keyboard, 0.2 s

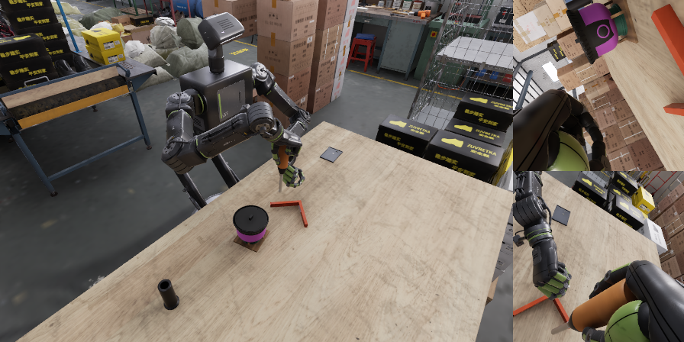R 83 560 736, -1 100 2, 82 0 57, 28, tips 14 26 124, 24 70 125, 6 68 125, -10 43 56, -22 42 51. L 168 745 810, 63 28 -73, 75 2 66, 0, tips 18 -40 106, 19 -52 108, 6 -44 65, -10 -42 58, -21 -41 53. Base. Camera 884, -1 64 77, 100 1 0

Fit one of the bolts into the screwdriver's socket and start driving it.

R> d36 w20 x15 L> a13 r3 s23 k4 e2 l4
